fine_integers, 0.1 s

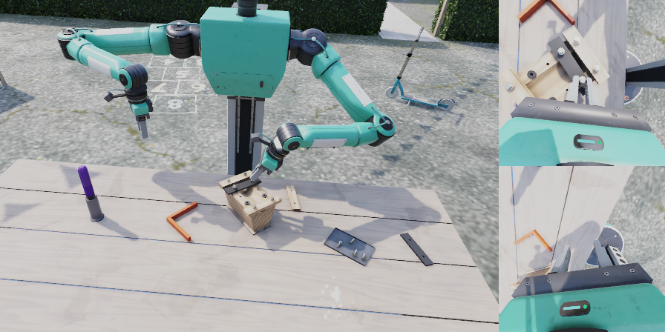R 361 -344 1013, 0 0 -100, -87 -50 0, 46. L 440 72 910, -7 -51 -86, -99 12 1, 14. Base. Camera 1412 95 1659, -81 -4 -59, -7 100 4
36131,-34411,101325,-27181,15661,31,4612,43985,7229,91008,17904,-20090,4849,1350,0,0,0

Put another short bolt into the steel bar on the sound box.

36143,-34407,101326,-27178,15659,34,4612,44071,7214,90736,17894,-20054,4810,40,1,0,0
